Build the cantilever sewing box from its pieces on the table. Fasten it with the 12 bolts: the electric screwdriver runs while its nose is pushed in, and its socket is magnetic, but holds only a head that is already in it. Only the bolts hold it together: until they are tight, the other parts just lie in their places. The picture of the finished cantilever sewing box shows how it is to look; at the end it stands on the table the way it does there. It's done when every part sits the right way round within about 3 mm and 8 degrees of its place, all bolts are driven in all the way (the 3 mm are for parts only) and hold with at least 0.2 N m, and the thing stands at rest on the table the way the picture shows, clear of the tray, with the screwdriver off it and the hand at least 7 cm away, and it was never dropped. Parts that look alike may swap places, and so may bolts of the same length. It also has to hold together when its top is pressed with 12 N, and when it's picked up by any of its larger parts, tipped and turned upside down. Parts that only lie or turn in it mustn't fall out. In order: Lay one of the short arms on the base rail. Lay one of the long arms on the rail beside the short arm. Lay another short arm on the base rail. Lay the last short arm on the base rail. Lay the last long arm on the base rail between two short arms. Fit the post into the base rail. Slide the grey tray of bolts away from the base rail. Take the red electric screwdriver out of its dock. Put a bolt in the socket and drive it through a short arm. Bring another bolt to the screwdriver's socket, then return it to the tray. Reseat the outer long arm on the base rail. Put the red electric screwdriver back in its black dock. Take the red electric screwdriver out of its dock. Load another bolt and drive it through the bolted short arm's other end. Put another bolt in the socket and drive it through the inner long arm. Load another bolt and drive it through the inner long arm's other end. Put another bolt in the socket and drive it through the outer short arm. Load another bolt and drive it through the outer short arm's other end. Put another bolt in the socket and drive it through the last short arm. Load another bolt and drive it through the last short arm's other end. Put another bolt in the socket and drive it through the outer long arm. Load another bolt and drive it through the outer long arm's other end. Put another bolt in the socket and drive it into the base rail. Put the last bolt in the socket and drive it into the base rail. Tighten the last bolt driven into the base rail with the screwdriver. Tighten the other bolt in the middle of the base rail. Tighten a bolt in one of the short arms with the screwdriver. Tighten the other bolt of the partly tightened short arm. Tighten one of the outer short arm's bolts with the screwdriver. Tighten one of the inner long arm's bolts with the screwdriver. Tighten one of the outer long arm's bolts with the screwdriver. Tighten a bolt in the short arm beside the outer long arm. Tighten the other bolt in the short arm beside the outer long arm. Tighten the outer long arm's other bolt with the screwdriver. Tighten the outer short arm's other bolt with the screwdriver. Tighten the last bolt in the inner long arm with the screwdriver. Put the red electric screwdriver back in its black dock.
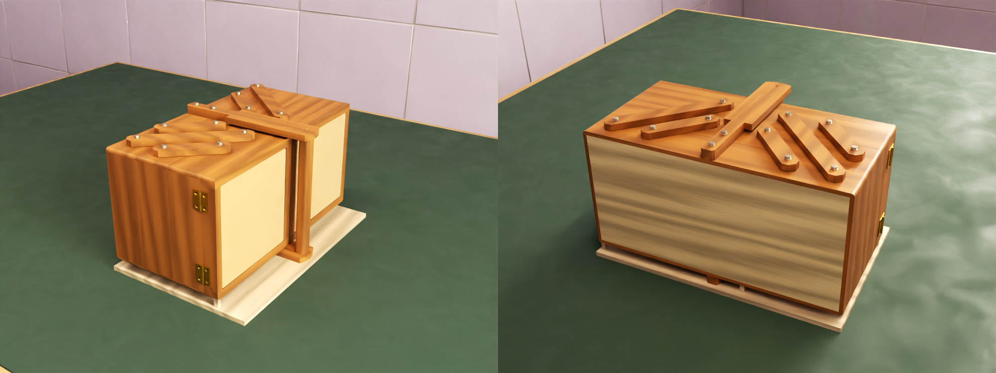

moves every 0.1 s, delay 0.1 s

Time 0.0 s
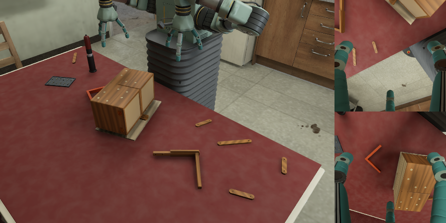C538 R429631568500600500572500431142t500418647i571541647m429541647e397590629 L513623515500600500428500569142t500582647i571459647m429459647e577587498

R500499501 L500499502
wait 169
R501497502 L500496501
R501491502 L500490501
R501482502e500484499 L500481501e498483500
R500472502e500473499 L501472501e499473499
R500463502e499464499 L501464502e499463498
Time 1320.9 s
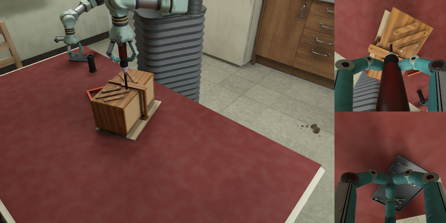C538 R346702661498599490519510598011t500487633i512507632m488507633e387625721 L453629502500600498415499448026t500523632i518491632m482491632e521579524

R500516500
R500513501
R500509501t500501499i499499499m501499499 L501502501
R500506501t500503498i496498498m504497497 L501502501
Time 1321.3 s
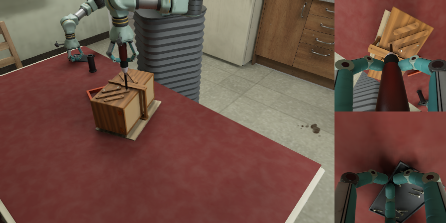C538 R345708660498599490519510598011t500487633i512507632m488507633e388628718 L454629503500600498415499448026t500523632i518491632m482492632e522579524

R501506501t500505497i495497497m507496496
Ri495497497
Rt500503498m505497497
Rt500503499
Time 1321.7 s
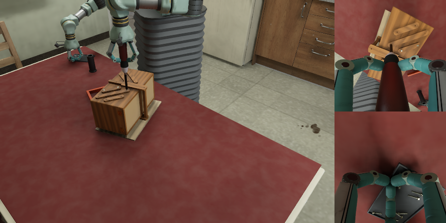C538 R344709660497599490519510598004t500490630i508505629m492506630e388629718 L454629503499600498415499448026t500523632i518491632m482492632e521579524

hold
R503505500m503496498
Lm517510488
Ri497497499
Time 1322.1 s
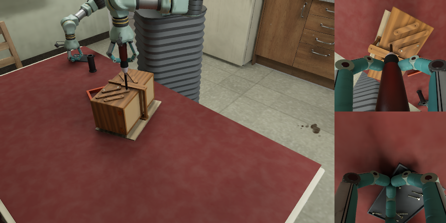C538 R344709660496599491519510598004t500490630i508506629m493506630e388629718 L454629503499600498415499448026t500523632i518491632m482492632e521579524

L501502502
hold
R503504500 L501502501
R503501500
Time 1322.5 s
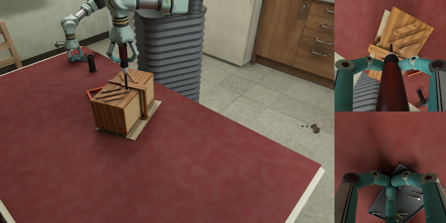C538 R344709660496599490519510598004t500490630i508506630m493506630e388629718 L454630503499600498415499448026t500523632i518491632m482492632e521579524

R503498500
R503492500
R503487499i496497498
R503481499t500504498i496496497m503495497 L501501501
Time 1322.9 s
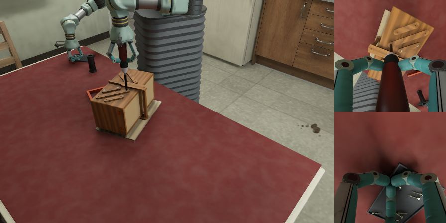C538 R344709660497600491519510598003t500490631i508505630m493506630e388628718 L453630503500600498415499448026t500523632i518491632m482492632e521579524

R501477499i495496497
R501481501t500501501i498500500m502499500
R501487502
Rt500501500 L501501501
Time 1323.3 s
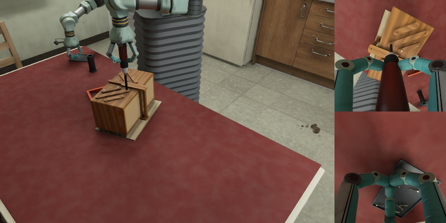C538 R345704660497599490519510598000t500492631i507503630m493503630e387625720 L454630503500600498415499448026t500523632i518491632m482492632e522579523

Rt500502499i497499499m503498499
hold
R501499501m503498498 L501497501
Rt500503499
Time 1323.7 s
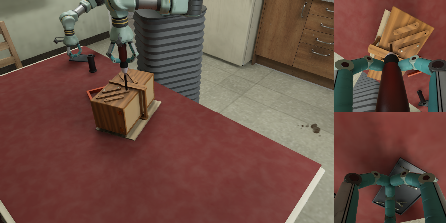C538 R345702660497599490519510598000t500492632i508503631m493504631e387625720 L453630503500600498415499448026t500523632i518491632m482491632e521579523

hold
Ri496499498
Rm504498498
L501499502
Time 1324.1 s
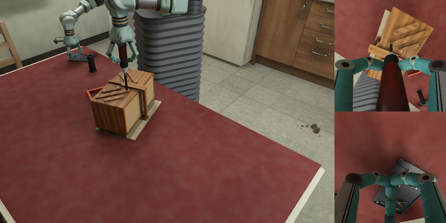C538 R345702660497599490519510598000t500492632i507504631m493504631e387625720 L453629502500600498415499448026t500523632i518491632m482492632e521579524

hold
Rt500503498
hold
hold
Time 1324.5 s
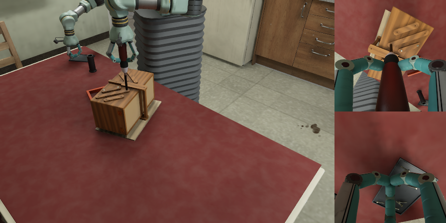C538 R345702660497599490519510598000t500492632i507504632m493504632e387625720 L453629503500600498415499448026t500523632i518491632m482492632e521579524

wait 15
R501498501
R501492501 L501495502
R501484500 L500491502
R505478496499504497500 L499483504
R512475490498508493500 L496475508499500500500m517510487
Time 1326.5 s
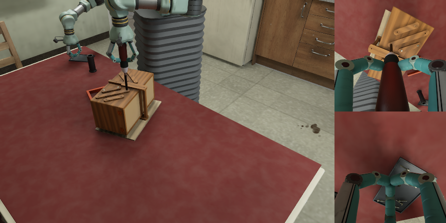C538 R345699659498599490520510597000t500492632i507504632m493504632e386623721 L453629502500600499415499448026t500523632i518491632m482492632e521578524

R519476484496512489500 L487473519498500501500
R523478480495516486500 L476477531497500501500
R526480476494518484500 L466485542496500501500
R527482474495519483500 L460491549496500501500
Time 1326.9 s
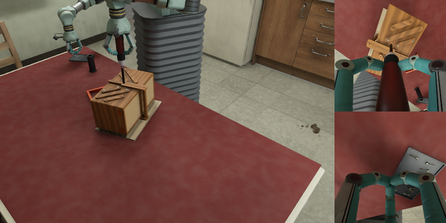C538 R350693655506599486532511594000t500492632i507504632m493504632e386621720 L449622508499600497415498448026t500523632i518491632m482492632e519576524

R528482473495519482500 L459494554496500501500
R529482474496519482500 L460496557497500502500
R529481474497519482500 L462497559
R529481474498519482500 L463498560498500502500
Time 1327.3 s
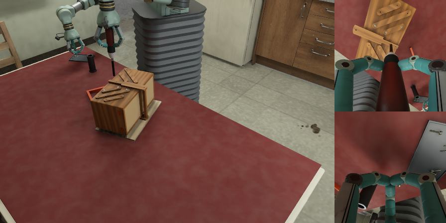C538 R358688646520596478552508585000t500492632i507504632m493504632e386622717 L437621523498600493415495448026t500523632i518491632m482492632e510572525

R528482474498519481500 L465500561
R528484474499519481500 L467501562e455490509
R527486475499518481500 L469502563501501501500
R527488475500518481500 L470503562
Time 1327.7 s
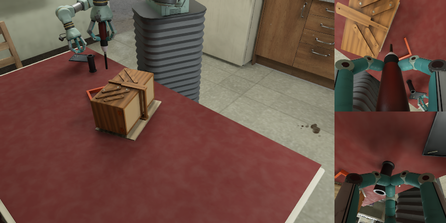C538 R368683636534589470570497571000t500492632i507504632m493504632e387624713 L425622543497600491415493448026t500523632i518491632m482492632e495568527

R527489475500518480500 L473504563502501501500
R526489475501518480500 L475505564502500500500
R525489476501518480500 L476505565503500500500
R524490476502517480500 L477505565504500499500
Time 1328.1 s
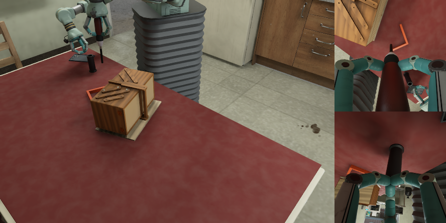C538 R374680629544582464579483559000t500492632i507504632m493504632e388626710 L418624559497600492415494448026t500523632i518491632m482492632e485567530

R524491476502517480500 L478505566504500499500
R524491476503516480500 L481506566504500498500
R525492475503516479500 L484508561504500498500
R525492475504516479500 L488511553504500498500
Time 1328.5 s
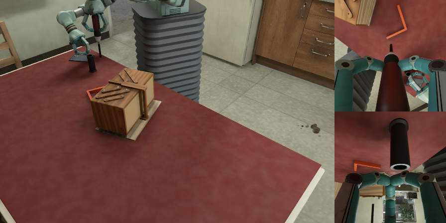C538 R381678621554573457583465544000t500492632i507504632m493504632e389630706 L412626578499600496415497448026t500523632i518491632m482492632e470568536

R525492475504515479500e511517480 L492512537
R524493475505515479500 L496512522
R524493475505514479500 L499508510
R524493476505514478500
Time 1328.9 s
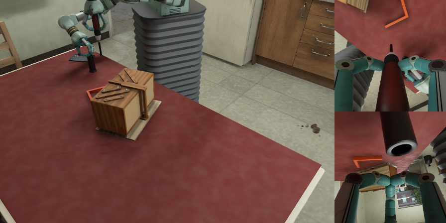C538 R388675613561562451579446529000t500492632i507504632m493504632e392635701 L409630590500600499415500448026t500523632i518491632m482492632e461570542

R524493476505514478500 L501501501
R522493477506514478500 L501499501
R521493477506513478500
R520494478507513478500
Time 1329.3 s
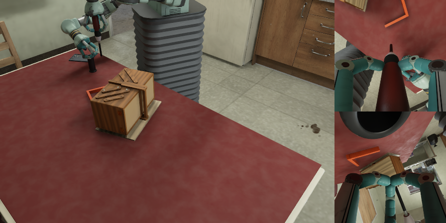C538 R395674605566550445568428515000t500492632i507504632m493504632e396640697 L409631590500600499415500448026t500523632i518491632m482492632e460572542

R521495478507512477500
R521497478507512477500
R520501477507511477500
R519506477507511477500
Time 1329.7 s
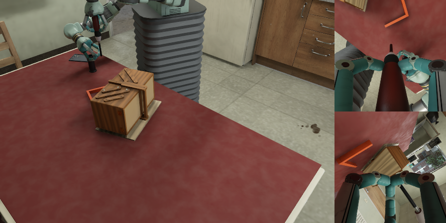C538 R401672598569538439550413502000t500492632i507504632m493504632e400644692 L409631590500600499415500448026t500523632i518491632m482492632e460572542

R518510477507510477500
R518513478507510477500
R516512481507509479500
R515510484506508483500
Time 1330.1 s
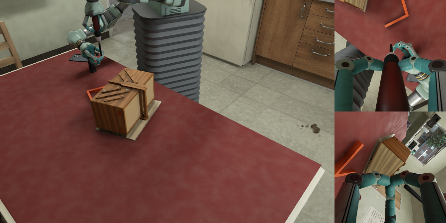C538 R406675591571526434527404492000t500492632i507504632m493504632e405649687 L409631590500600499415500448026t500523632i518491632m482492632e460572542

R510506490504505489500
R506502495502503494500
hold
hold
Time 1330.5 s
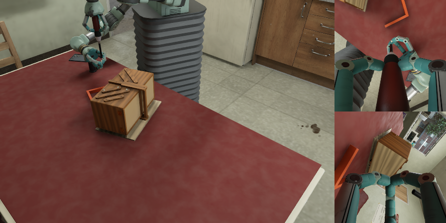C538 R408677587570520431515402486000t500492632i507504632m493504632e409652683 L409631590500600499415500448026t500523632i518491632m482492632e460572542

hold
hold
hold
hold
hold
hold
hold
hold
hold
hold
hold
hold
hold
hold
hold
hold
hold
hold
hold
hold
hold
hold
Li482512484
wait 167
L501499501500497500500
L500504499500490500500
L500508497500483500500
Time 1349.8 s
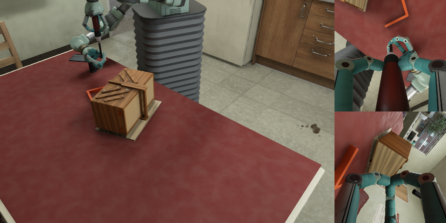C538 R408677587569520431514402486000t500492632i507504632m493504632e409652683 L409632590500600499415500447026t500523632i518491632m482492632e460572542

L499510495500479500500
L499509496500480500500
L500507497499484500500
L500505500499490500500
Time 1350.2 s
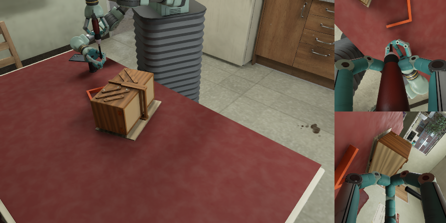C538 R408677587569520431514402486000t500492632i507504632m493504632e409652683 L409635588501600499427500431026t500523632i518491632m482492632e460574541

L501503501
L501501502
L501499502500499501500
hold
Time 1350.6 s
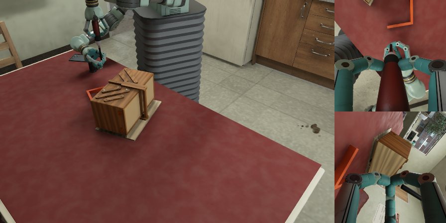C538 R408677587569520431514402486000t500492632i507504632m493504632e409652683 L409637588501600499432500427026t500523632i518491632m482492632e460576541

hold
hold
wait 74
L501499502
L501500501e498498502
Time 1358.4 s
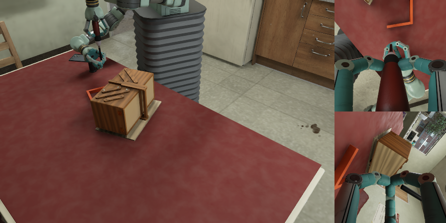C538 R408677587569520431514402486000t500492632i507504632m493504632e409652683 L409637588500600499432499427026t500523632i518491632m482492632e460576540

hold
L501500501
hold
L501499502
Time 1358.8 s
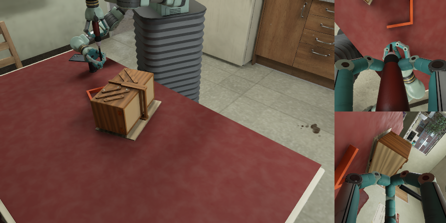C538 R408677587569520431514402486000t500492632i507504632m493504632e409652683 L409637588500600499432499427026t500523632i518491632m482492632e460576541

L501499502
L500499502
L500499502
L500499501
L501499501
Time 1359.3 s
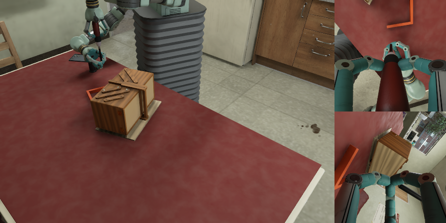C538 R408677587569520431514402486000t500492632i507504632m493504632e409652683 L409638588500600499432499427026t500523632i518491632m482492632e460576541

L501499501
hold
hold
hold
hold
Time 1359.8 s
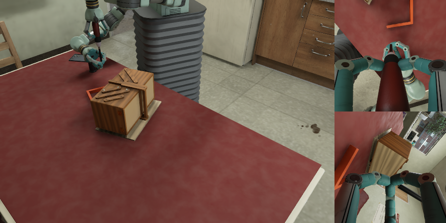C538 R408678587569520431514402486000t500492632i507504632m493504632e409652683 L409638588500600499432499427026t500523632i518491632m482492632e460576540

hold
hold
hold
hold
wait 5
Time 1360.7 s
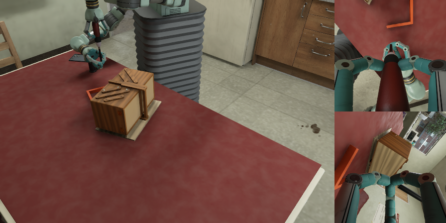C538 R408677587569520431514402486000t500492632i507504632m493504632e409652683 L409638588500600499432499427026t500523632i518491632m482492632e460576540

hold
hold
hold
hold
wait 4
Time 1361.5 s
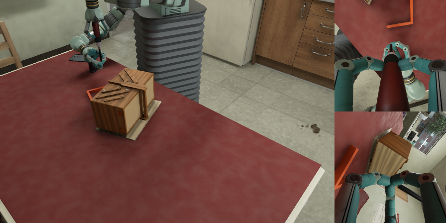C538 R408677587569520431514402486000t500492632i507504632m493504632e409652683 L409638588500600499432499427026t500523632i518491632m482492632e460576540

hold
hold
hold
hold
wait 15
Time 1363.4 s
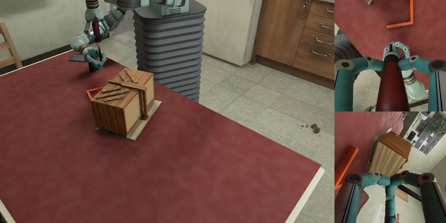C538 R408677587569520431514402486000t500492632i507504632m493504632e409652683 L409638588500600499432499427026t500523632i518491632m482492632e460576540

hold
hold
hold
hold
hold
hold
hold
hold
hold
hold
hold
hold
hold
hold
hold
Lt500484490
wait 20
Rt500502499m503498498
R501499502t500500499i499500499m501500499
Rt500497500i502502500m497502500
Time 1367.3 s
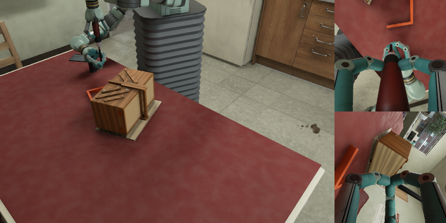C538 R408678587569520431514402486000t500492632i507504632m493504632e409652683 L409638588500600499432499427026t500523632i518491632m482491632e460576540

Rt500496501i503502501m496502501
Rt500497501i503502501 L501497502
hold
Rt500499500 L501495502
L501493502
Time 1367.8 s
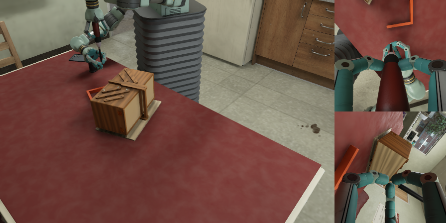C538 R408678587569520431514402486007t500489633i510506633m490506633e409652683 L409638588500600499432499427026t500523632i518491632m482491632e460576541

L501488502
L501482502
L501479502
L501479502
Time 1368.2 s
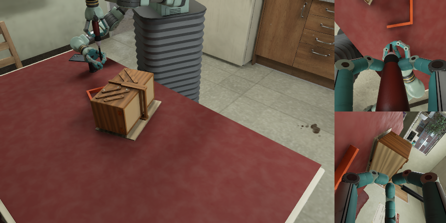C538 R408678587569520431514402486008t500488633i511506633m490506633e409652683 L409636588500600499432499427026t500523632i518491632m482491632e460575541

L501483502
hold
hold
hold
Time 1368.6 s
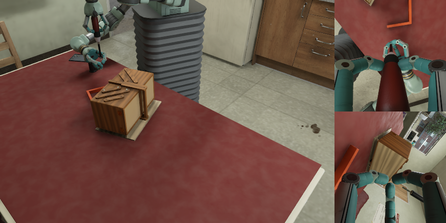C538 R408678587569520431514402486008t500488633i511506633m490506633e409652683 L409631588500600499432499427026t500523632i518491632m482491632e461572541

hold
hold
hold
hold
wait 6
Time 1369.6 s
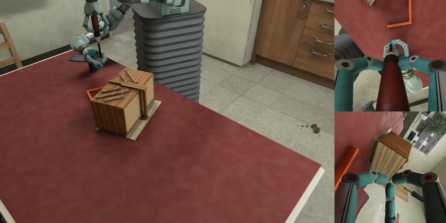C538 R408678587569520431514402486008t500488633i511506633m490506633e409652683 L409631588500600499432499427026t500523632i518491632m482491632e461572541

hold
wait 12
R500498503 L500496500
R496499508501500500500 L500492497
R491499515504499502500 L500488489500501500500
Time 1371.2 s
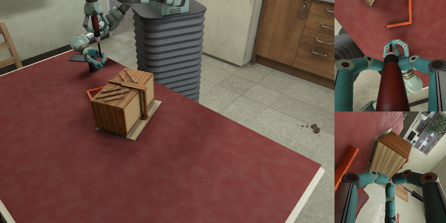C538 R408678587570520431514402486008t500488633i511506633m490506633e409652683 L409631588500600499432499427026t500523632i518491632m482491632e461571541

R486495525509498504500 L498485474500502500500
R483491533515496507500 L497485458499504500500
R481487539520495510500e474480525 L497487445499505500500
R481485541522495511500 L498489438499506500500
